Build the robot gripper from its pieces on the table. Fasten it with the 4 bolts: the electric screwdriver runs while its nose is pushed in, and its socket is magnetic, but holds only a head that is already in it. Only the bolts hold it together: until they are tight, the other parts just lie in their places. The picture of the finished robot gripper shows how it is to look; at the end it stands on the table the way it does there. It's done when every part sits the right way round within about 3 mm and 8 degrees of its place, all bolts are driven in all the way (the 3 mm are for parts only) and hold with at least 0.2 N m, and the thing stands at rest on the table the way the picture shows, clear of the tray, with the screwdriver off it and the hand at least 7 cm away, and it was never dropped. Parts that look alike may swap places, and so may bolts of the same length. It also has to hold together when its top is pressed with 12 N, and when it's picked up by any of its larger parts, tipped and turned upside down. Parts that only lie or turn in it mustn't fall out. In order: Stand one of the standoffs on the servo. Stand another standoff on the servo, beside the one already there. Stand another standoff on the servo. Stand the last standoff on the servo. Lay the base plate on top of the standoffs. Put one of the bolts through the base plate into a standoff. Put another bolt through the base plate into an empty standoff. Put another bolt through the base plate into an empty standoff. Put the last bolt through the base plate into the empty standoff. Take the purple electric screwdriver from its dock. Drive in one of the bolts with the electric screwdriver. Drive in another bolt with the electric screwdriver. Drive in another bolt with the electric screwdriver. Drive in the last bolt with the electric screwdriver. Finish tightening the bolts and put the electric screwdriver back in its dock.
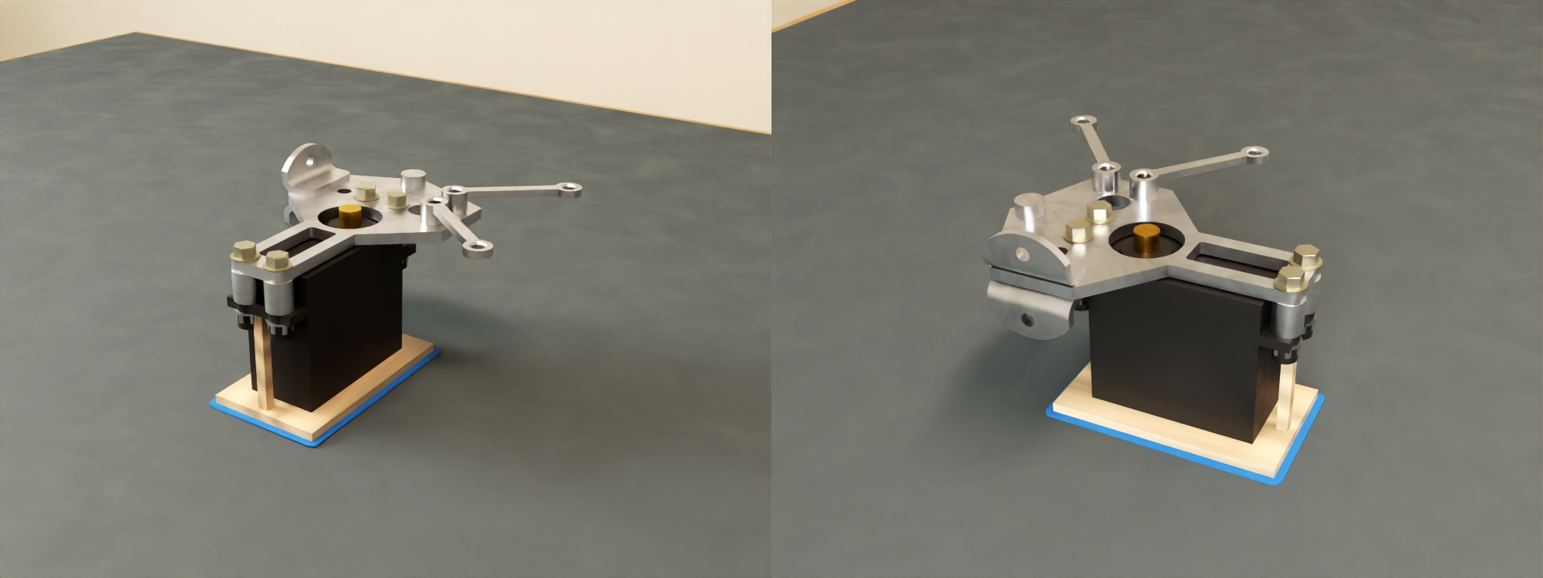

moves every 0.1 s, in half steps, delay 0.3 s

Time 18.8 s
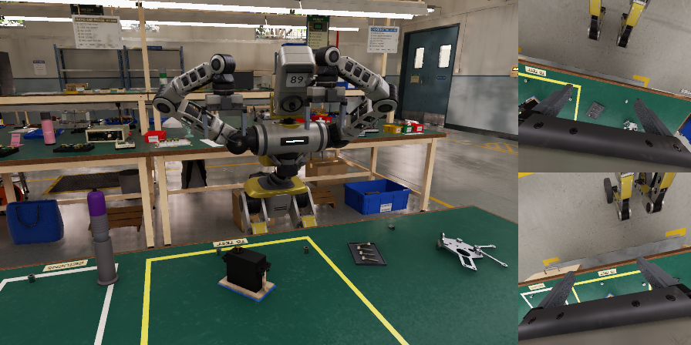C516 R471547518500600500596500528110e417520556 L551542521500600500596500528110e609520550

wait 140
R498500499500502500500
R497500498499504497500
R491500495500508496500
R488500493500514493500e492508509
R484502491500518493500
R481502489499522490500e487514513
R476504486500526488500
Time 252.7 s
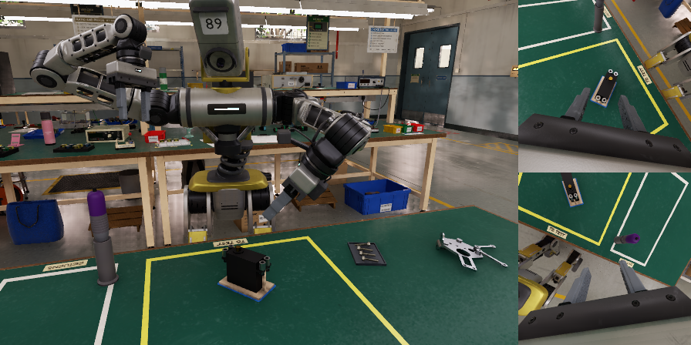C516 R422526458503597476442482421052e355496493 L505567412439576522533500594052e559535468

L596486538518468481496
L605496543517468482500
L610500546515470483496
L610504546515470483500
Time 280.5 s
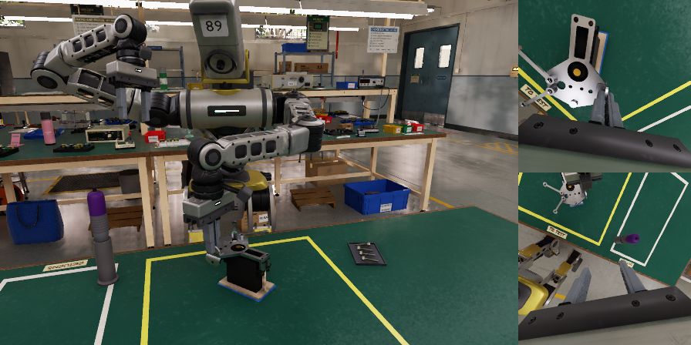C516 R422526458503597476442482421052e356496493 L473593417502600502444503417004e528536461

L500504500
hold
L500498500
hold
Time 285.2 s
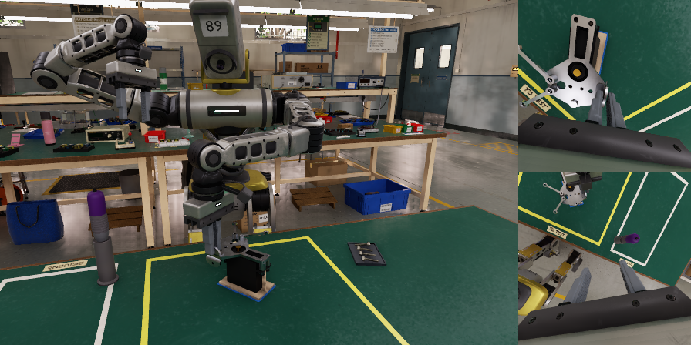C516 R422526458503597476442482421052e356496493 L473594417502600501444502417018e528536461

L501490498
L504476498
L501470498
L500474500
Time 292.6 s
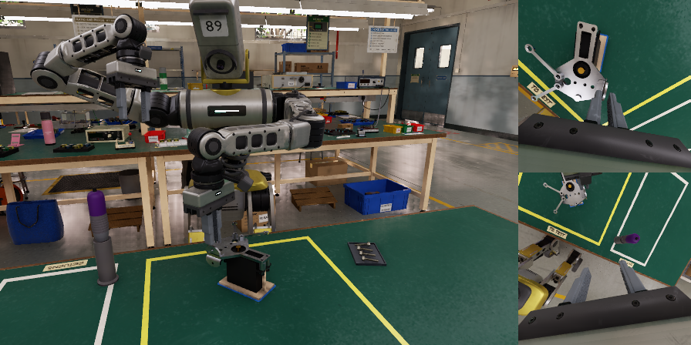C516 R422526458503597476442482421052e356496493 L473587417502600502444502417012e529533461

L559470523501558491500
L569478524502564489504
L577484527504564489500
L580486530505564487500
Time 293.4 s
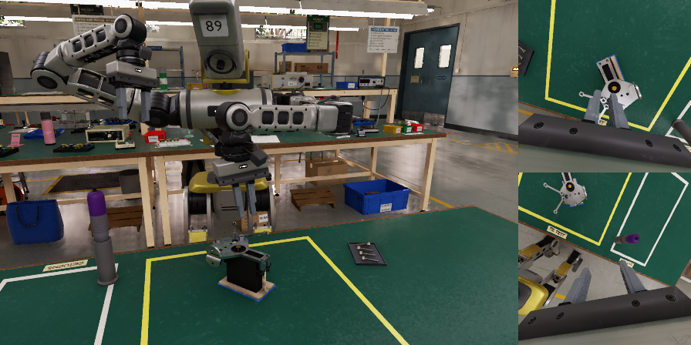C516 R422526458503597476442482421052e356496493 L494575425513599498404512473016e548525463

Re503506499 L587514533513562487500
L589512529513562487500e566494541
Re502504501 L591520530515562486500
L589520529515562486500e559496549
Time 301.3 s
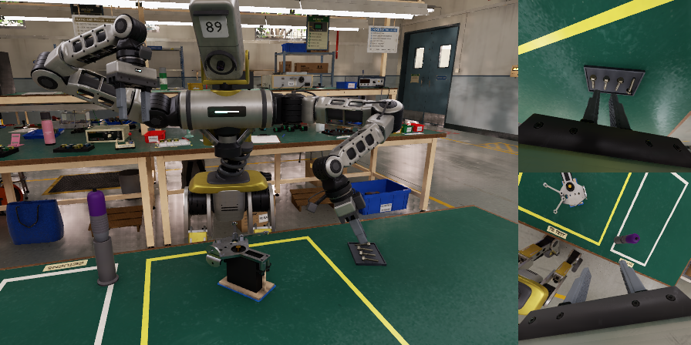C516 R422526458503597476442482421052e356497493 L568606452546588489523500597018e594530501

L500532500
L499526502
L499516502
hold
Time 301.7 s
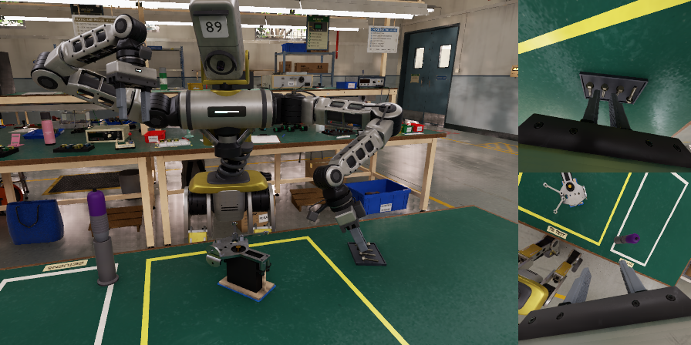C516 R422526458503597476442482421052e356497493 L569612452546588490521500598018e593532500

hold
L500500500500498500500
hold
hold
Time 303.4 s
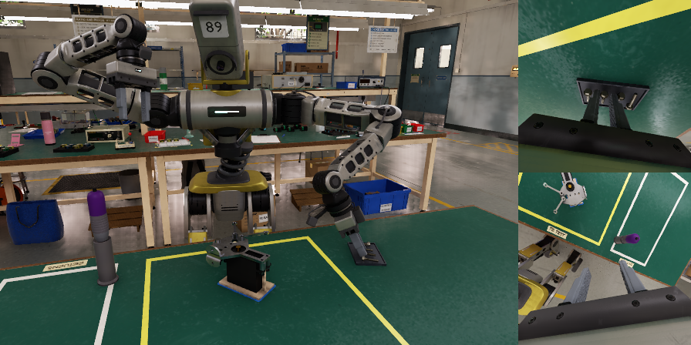C516 R422526458503597476442482421052e356497493 L569615453546588491520500598018e592534499

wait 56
L501500498
L502500497500500500492
hold
hold
hold
L500500500500500500495
hold
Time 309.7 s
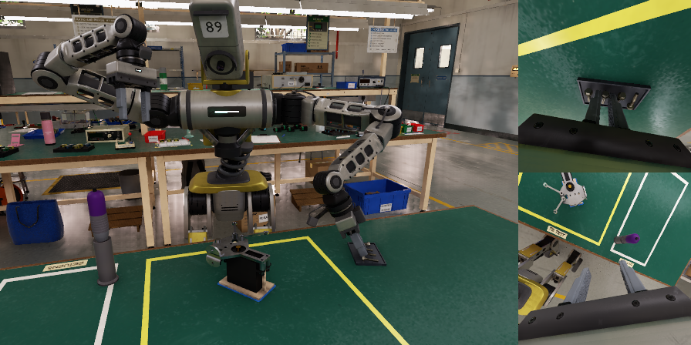C516 R422526458503597476442482421052e356497493 L569615452546588491520500598014e592534499

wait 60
L500494500
L498478499
L490460497498500503500
L476446493496498514500
L459436490495496525500
L438428482493494535500
L419426476494494543500
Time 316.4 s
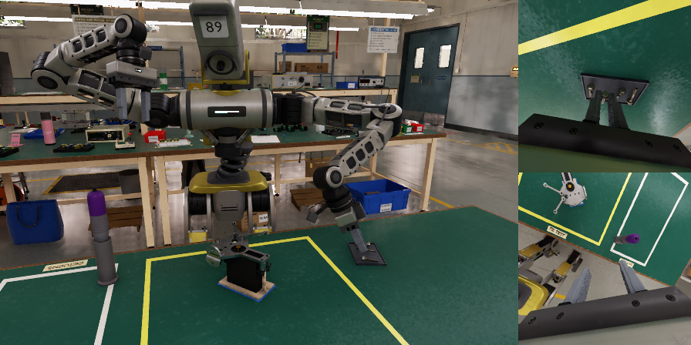C516 R422526458503597476442482421052e356497493 L568611452545589490520501598014e593532500

L406432470494494543500e494476490
L399438471495492544500
L394446468496492546500
L394456468496492546500
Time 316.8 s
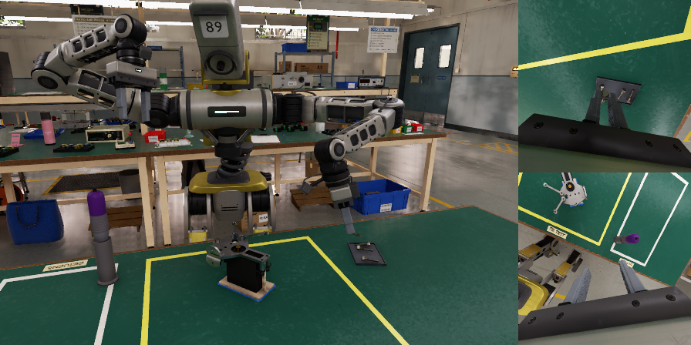C516 R422526458503597476442482421052e356497493 L555596448523596487515510598014e595527503

L389460467496492546500
L387464468498492547500e480502467
L387470471499492548500
L388478469501492549500
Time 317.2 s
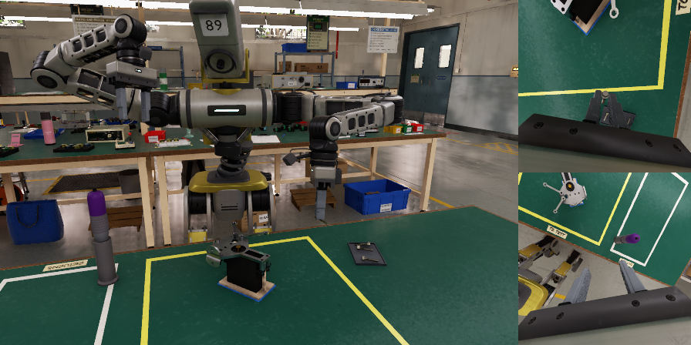C516 R422526458503597476442482421052e356496493 L533584442491598484505516599014e592525498

L387482468503494550500
L384488464505494551500
L382504461505494554500
L393522465506494552500e460562470
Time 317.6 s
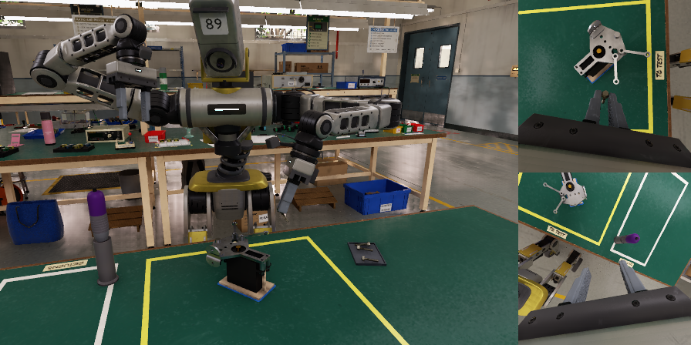C516 R422526458503597476442482421052e355496493 L509577435459589482493516598014e587527490

L425538474504496544500
L455544485502498532500
L482544494
L497534501
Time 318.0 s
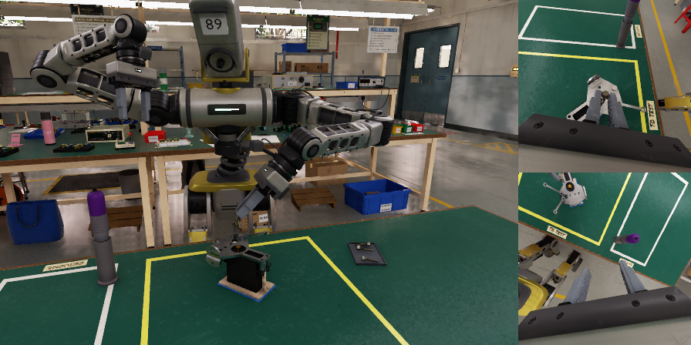C516 R422526458503597476442482421052e355496493 L484577427429568484484507599014e579538482

L501518503
L502508501500500500500
hold
hold
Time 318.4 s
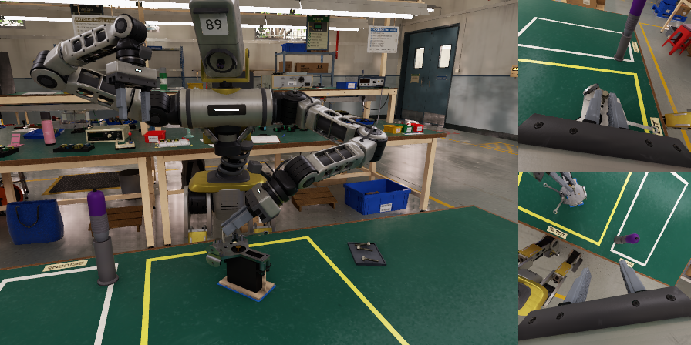C516 R422526458503597476442482421052e355496493 L478586425420558484483504598014e576547482

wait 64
L503502499
L504504500499500502500
L504504500
L502502501
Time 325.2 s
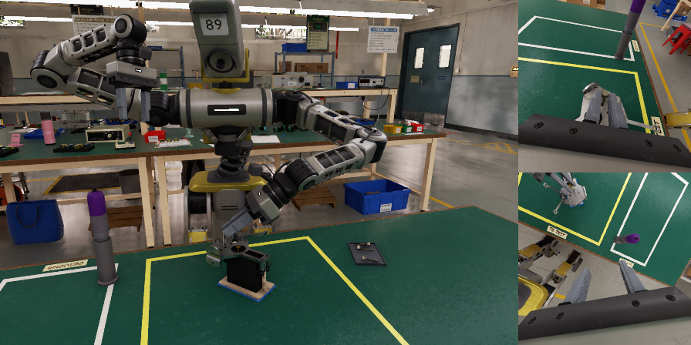C516 R422526458503597476442482421052e355496493 L478587426420558484483504598014e576548483

hold
L500502500
hold
hold
hold
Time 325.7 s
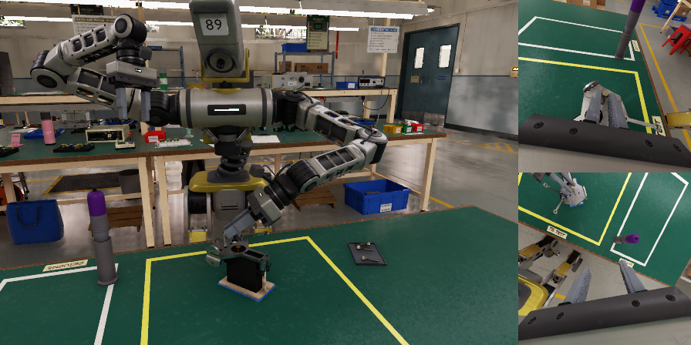C516 R422526458503597476442482421052e355496493 L479587426420557484483504598014e576548483

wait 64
L502500501
hold
L502502501
L502504501
L500506500
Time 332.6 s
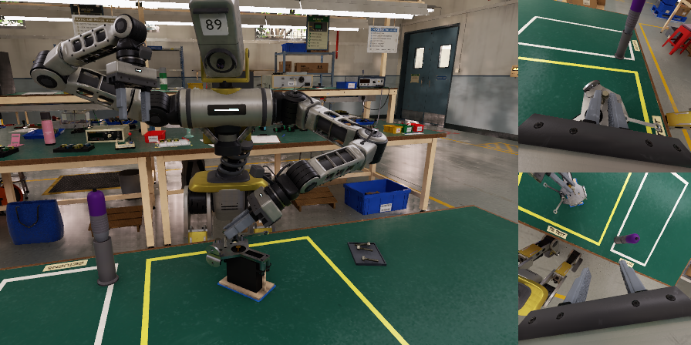C516 R422526458503597476442482421052e355496493 L479587426420557484483504598014e576548483

L500508500
L497510501
L500500500500500500500
hold
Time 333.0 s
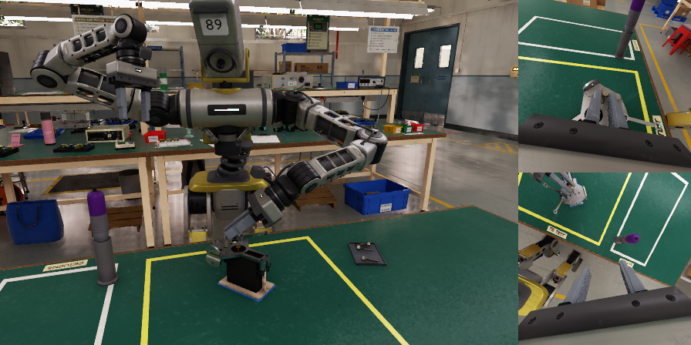C516 R422526458503597476442482421052e355496493 L479588426419557483483504598014e576549484

hold
hold
hold
hold
hold
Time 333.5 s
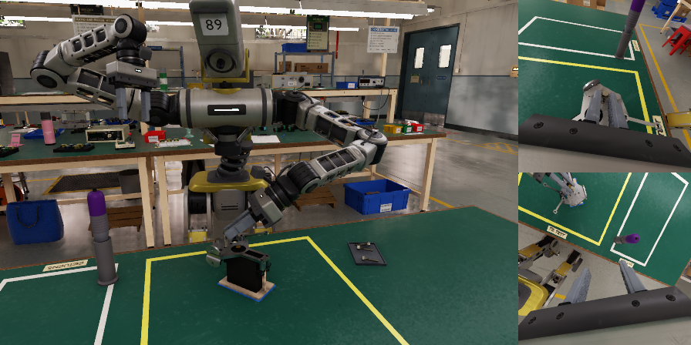C516 R422526458503597476442482421052e355496493 L479588426419557483483504598014e576549484

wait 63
L497500501
L497502501
L497502501
L498502499
hold
L498502499
L498504499
hold
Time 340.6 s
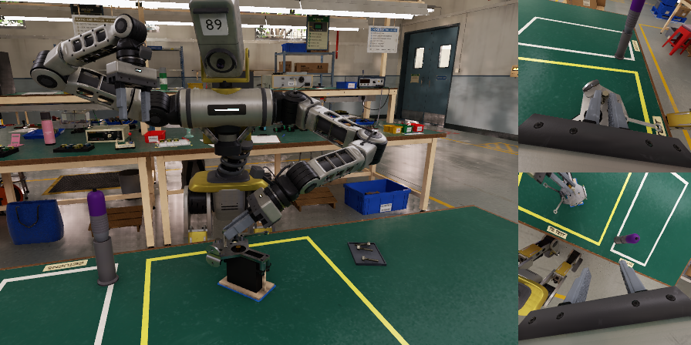C516 R422526458503597476442482421052e355496493 L479588426419557483483504598014e576549484

L498506499
L498500499
hold
hold
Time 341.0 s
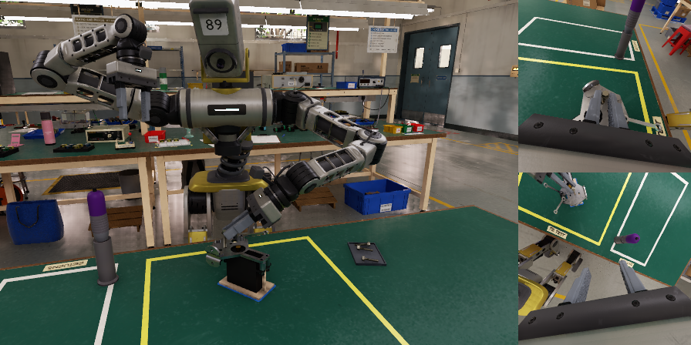C516 R422526458503597476442482421052e355496493 L479588426419557483483504598014e576549484

hold
hold
hold
hold
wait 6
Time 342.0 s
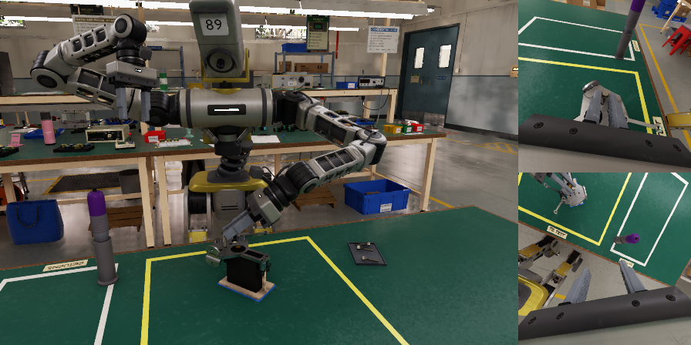C516 R422526458503597476442482421052e355496493 L479588426419557483483504598014e576549483

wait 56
L500502500
hold
L502502501
L503502499
L504504500
L503504499
hold
hold
L500500500
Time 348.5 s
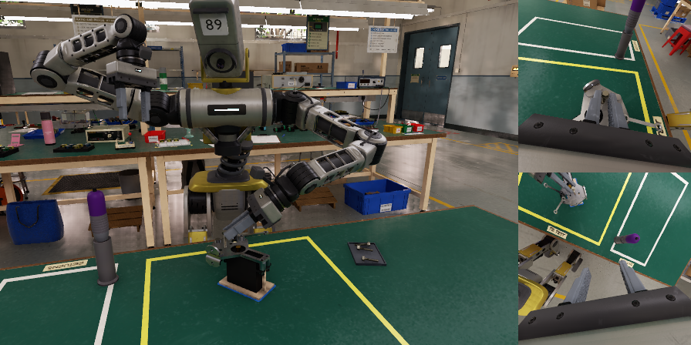C516 R422526458503597476442482421052e355496493 L479588426419557483482504598014e576549484

L500502500
L498504499
L498504499
L498504499
L499506502
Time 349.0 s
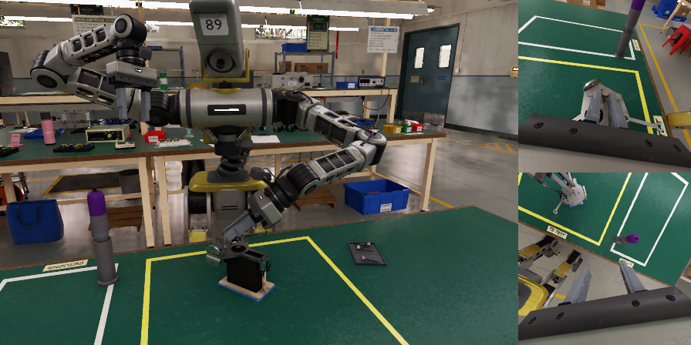C516 R422526458503597476442482421052e355496493 L479589426419557483483504598014e576549484

L499506502
L500506500
L502508501
L502510501
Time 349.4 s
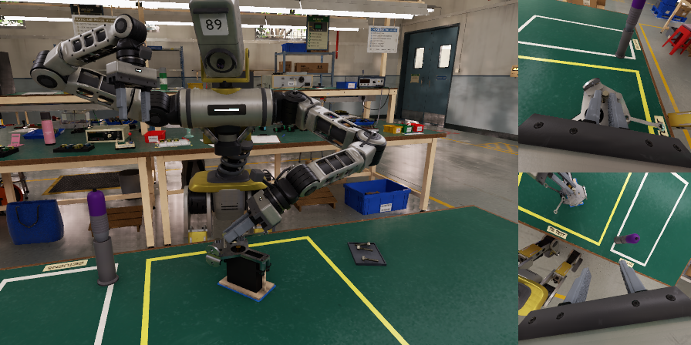C516 R422526458503597476442482421052e355496493 L479590425419557483483504598014e576550484

L500510500
L500508500
L501506498
L501506498
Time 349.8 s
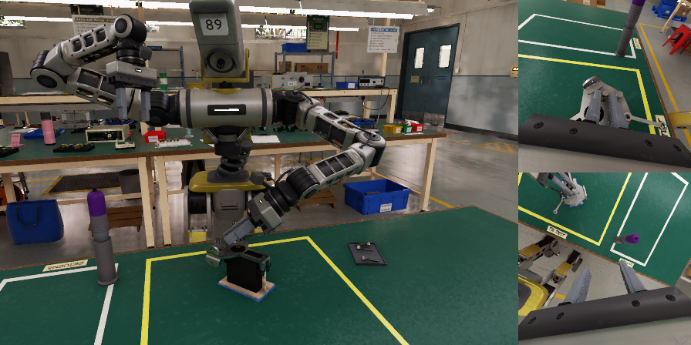C516 R422526458503597476442482421052e355496493 L479592426419557483483504598014e576551484

hold
hold
hold
hold
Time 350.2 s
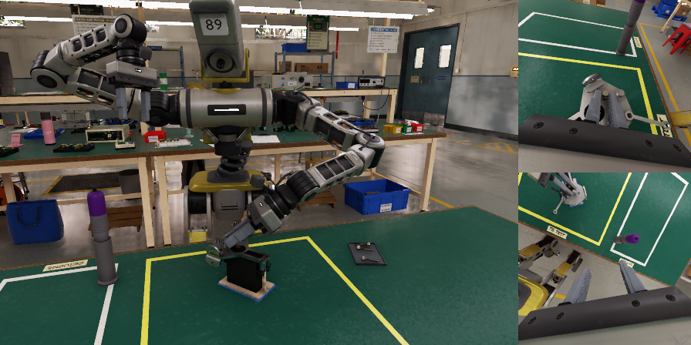C516 R422526458503597476442482421052e355496493 L479593426419557483483504598014e575552484

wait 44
L500500500500500500514
L500500500500500500504
hold
hold
hold
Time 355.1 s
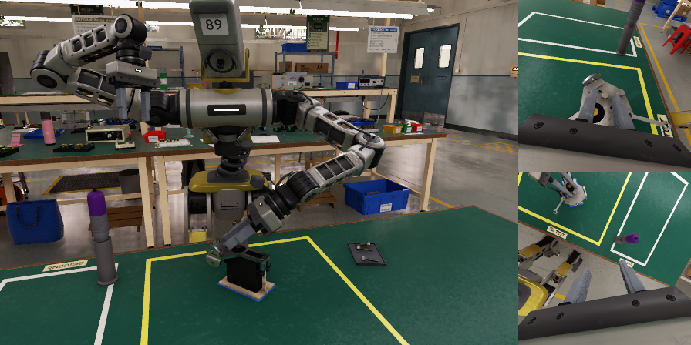C516 R422526458503597476442482421052e355496493 L479593426419557483483504598028e575552484

hold
L500498500
L506490501
L514480504
L518478506
L516482505
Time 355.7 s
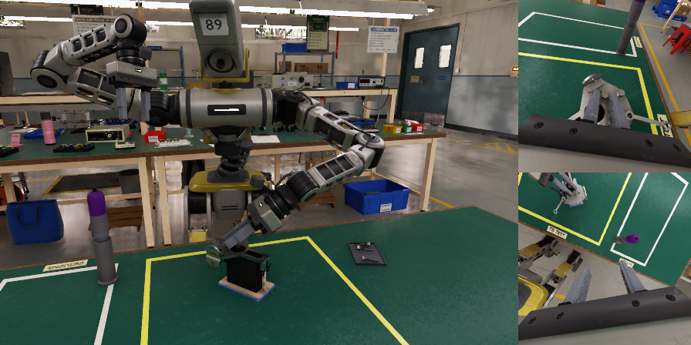C516 R422526458503597476442482421052e355496493 L479593426419557483483504598018e575552484

L508490502
hold
L500500500
hold
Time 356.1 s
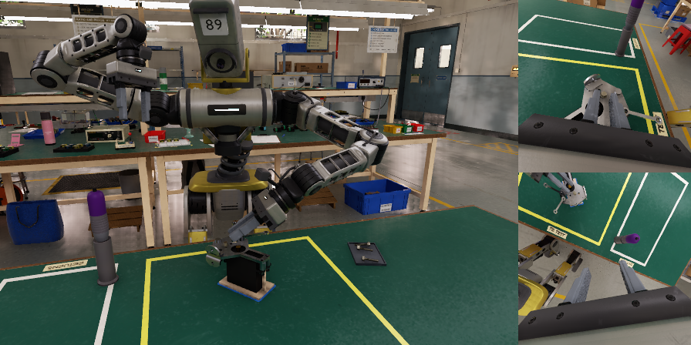C516 R422526458503597476442482421052e355496493 L482589426419557483483504598018e578550486

hold
L500500500
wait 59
L502498501
L506484501
L512468500
L524458503500502493500
L538456506499504486500
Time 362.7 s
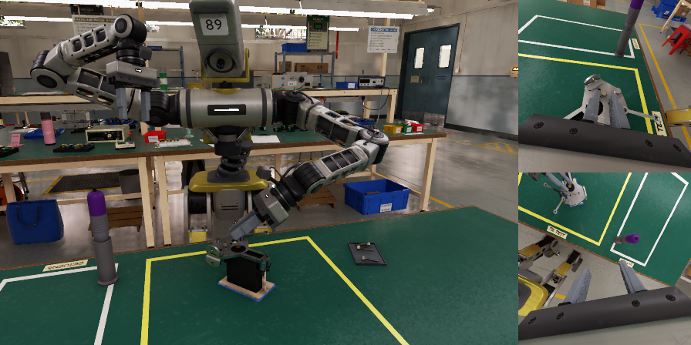C516 R422526458503597476442482421052e355496493 L483588427419557483483504598018e578549486

L560460512499506478500
L579466519497508473500
L595476523496510467500
L605488522497510466500
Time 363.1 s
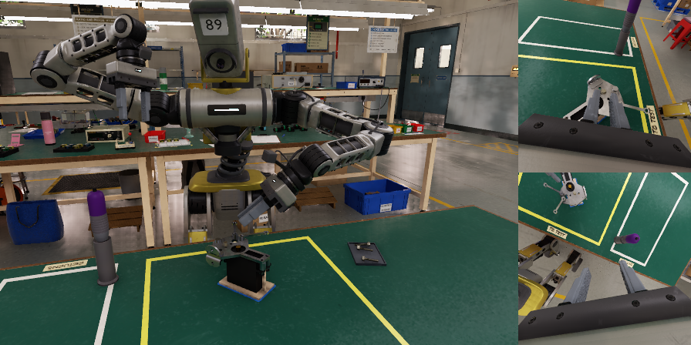C516 R422526458503597476442482421052e355496493 L489579428423562485485506599018e582544487

L610502523500510465500
L609514524500512465500e527470537
L607522528500512465500
L608524529501512466500
